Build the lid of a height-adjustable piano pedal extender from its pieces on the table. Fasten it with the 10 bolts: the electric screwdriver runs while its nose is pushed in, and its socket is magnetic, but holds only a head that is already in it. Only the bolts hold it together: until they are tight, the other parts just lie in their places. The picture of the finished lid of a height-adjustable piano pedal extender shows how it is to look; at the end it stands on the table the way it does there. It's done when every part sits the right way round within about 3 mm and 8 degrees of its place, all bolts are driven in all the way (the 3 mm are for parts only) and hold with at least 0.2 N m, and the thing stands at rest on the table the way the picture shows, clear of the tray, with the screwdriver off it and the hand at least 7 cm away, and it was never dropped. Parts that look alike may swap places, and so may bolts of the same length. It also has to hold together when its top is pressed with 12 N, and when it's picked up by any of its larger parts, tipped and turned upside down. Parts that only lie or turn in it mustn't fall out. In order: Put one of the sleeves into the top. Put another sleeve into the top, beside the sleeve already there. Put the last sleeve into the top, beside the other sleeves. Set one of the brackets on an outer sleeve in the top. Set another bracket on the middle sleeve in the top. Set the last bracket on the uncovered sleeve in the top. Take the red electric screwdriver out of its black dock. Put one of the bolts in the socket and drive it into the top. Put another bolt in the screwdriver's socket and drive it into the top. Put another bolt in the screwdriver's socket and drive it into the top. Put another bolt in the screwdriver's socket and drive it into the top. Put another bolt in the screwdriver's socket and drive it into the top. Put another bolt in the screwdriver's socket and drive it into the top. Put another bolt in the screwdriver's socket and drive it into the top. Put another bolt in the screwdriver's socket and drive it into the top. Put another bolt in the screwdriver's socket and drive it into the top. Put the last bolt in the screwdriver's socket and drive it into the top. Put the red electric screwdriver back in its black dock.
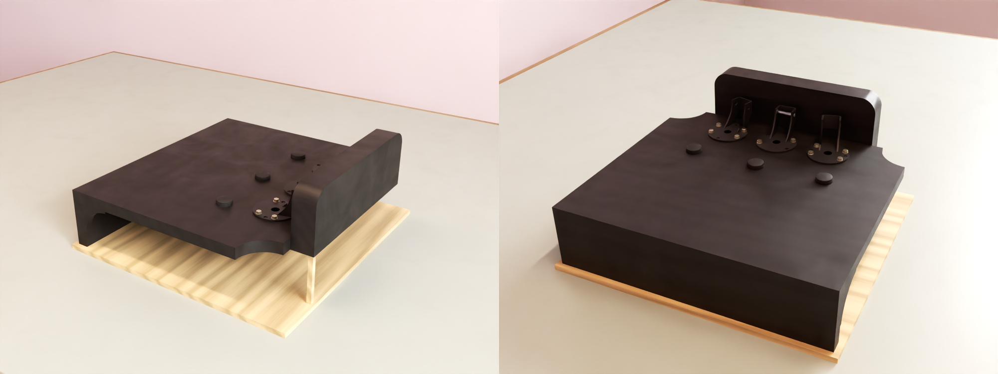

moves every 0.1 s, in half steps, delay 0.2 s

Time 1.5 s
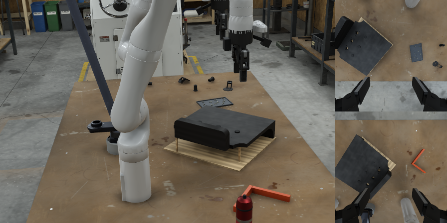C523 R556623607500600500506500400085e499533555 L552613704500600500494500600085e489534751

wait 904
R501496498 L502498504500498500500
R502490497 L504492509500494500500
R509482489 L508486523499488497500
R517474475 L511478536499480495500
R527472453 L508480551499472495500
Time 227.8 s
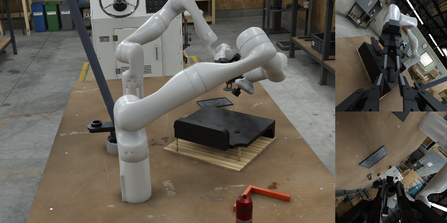C523 R563661717457539582422439488022e566594589 L559664725495507400431428498032e517595813

R512484438483502493500 L503496552509500508500
R509482420475502491500 L500496564516498516500
R501484409468500487500 L500498569520496521500e490454481
R496490401465500485500 L497504570526496524500
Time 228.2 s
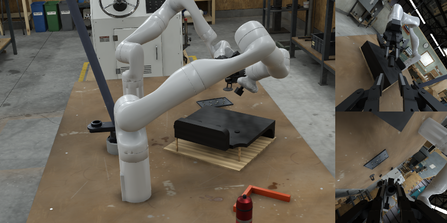C523 R565659709459545579420440493022e563586585 L560663733495511401433426495032e514593814

R489492397463502484500 L496506564527494525500
R486496395463502484500 L498504561527492525500
R482498395463502484500 L499504562527492525500
R473500395462502485500 L498504564527492525500
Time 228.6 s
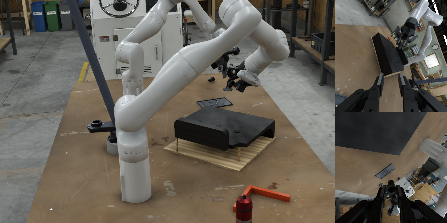C523 R564656689466566567414449507022e550565580 L559664748496528404447418479032e512583810

R467500396462502485500 L497504565527490525500
R467502396463502484500 L496506567528488523500
R470506395463502484500 L495508566528486523500
R472510396463502484500 L493510565528484523500
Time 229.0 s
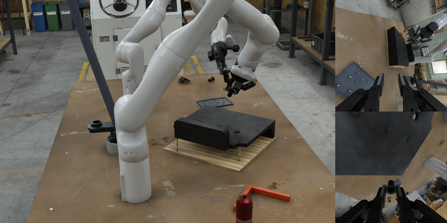C523 R559656666476584548410462521022e532549578 L559664762496545411465416459032e511576805

R473518397462502483500 L494512563528484520500
R476526406464502482500 L494510563528484520500
R479534416466502483500 L495510566528482520500
R481542429469502485500 L494508563529482519500
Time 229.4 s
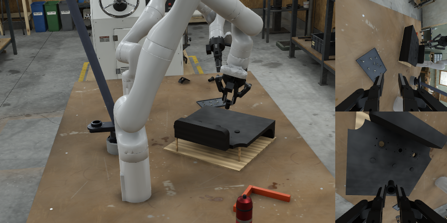C523 R553658644487596525407480530022e514539579 L557666776497562422484422439032e510570800

R486548448475502488500 L494510563530480517500
R490548469482500492500 L496512560528480516500
R495542485490500494500 L495512562528478516500
R498530496 L494514563528478516500
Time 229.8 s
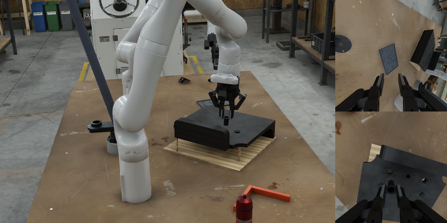C523 R549667629498600504406496535022e508536582 L556668789497576435504435424032e510566796

R498518499 L495512566527476513500
R499508502 L495514566528476511500
L495514566529476510500
L497514565529476510500
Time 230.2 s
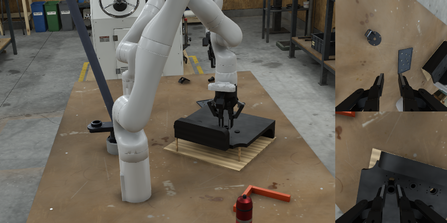C523 R548673627500600500406500535022e510537586 L555671803498587451524453415032e511563792

L496516567527474509500
R500502500 L497520565527474506500
L498524561528474507500
L497530558529474505500
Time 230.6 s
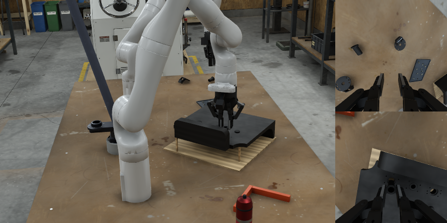C523 R548674627500600500406500535022e510538586 L554674818499595469543473414032e512561788

L497534554527474501500
L495540545524474502500
L499544534522480501500
L501542519516486500500
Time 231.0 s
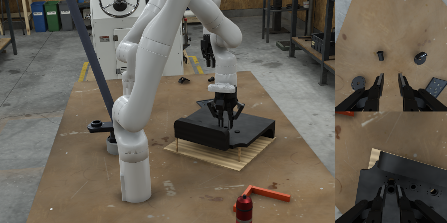C523 R548674627500600500406500535022e510538586 L554680831500599488561491421032e515561785

L497536510509492500500
L499526502504496500500
L501516498
L498508499
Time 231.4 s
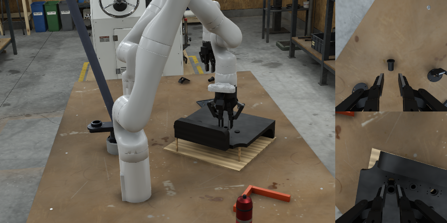C523 R548674627500600500406500535022e510538586 L553689836500600499569499428032e519562783

L498506499
hold
hold
hold
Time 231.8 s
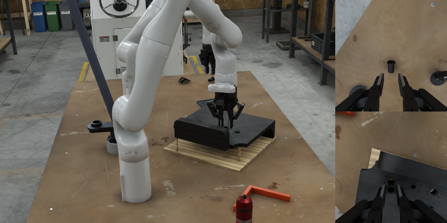C523 R548674627500600500406500535022e510538586 L553691836500600500570500428032e520563783

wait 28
R500502500
R498504499
R498508499499500502500
R500508500
R501508503
R501506503
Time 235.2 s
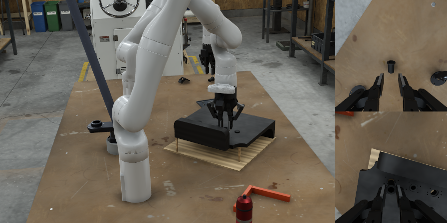C523 R548675627500600500406500535022e511538587 L553691836500600500570500428032e520563784

hold
R502504501
hold
R498502499
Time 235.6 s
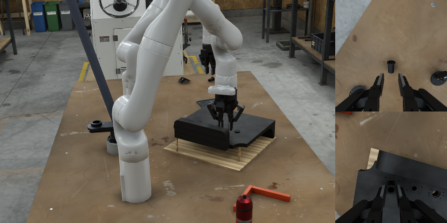C523 R548676627500600499406500535022e512539587 L553691836500600500570500428032e520563783

hold
R497502498
R499502497
R502502497
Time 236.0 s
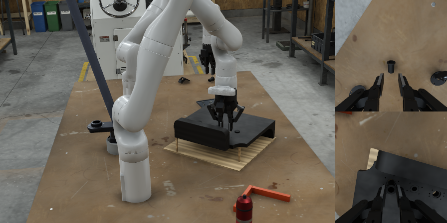C523 R548676627500600500406500535022e512539587 L553691836500600500570500428032e520563784

hold
R502502501
hold
R500502500
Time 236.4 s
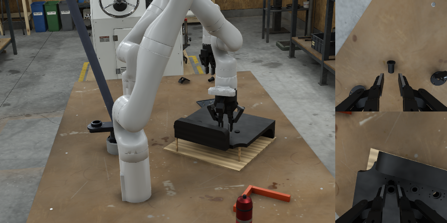C523 R548677626499600500406500535022e512539587 L553691836500600500570500428032e520563784

hold
R500502500
R500506500
R500508500
R500510500
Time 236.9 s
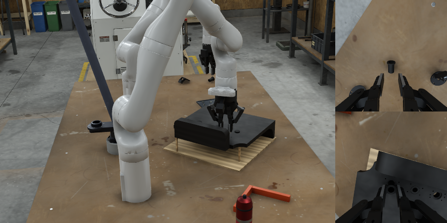C523 R548677627500600500406500535022e512539588 L553691836500600500570500428032e520563784

R500510500
R500510500
R500510500
R502510501
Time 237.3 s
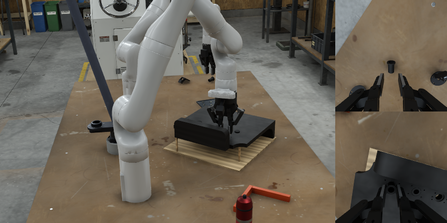C523 R548679627500600499406500535022e514540589 L553691836500600500570500428032e520563784

R502508501
R502506501
R502504501500500500514
R502502501500500500510
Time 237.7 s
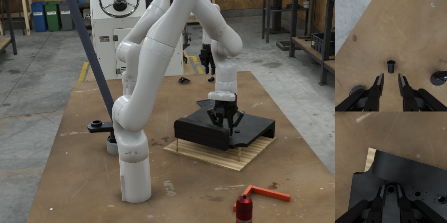C523 R548681627499600499406500535022e515541589 L553691836500600500570500428032e520563783

hold
hold
hold
hold
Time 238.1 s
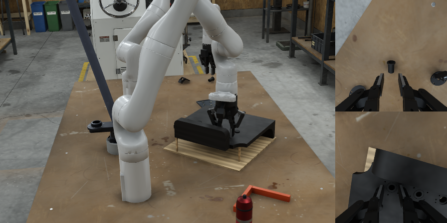C523 R548682627499600499406500535032e516541590 L553691836500600500570500428032e520563784

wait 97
L500502500
L500504500
L500510500
L499518497
L499524497
